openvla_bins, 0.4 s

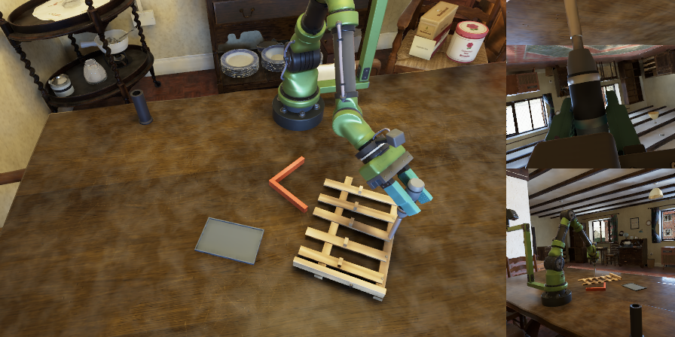R 330 69 697, 61 78 -14, 76 -51 41, 34. Camera 1508, -4 -67 -74

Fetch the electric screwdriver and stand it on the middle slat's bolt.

128 128 129 128 128 128 90
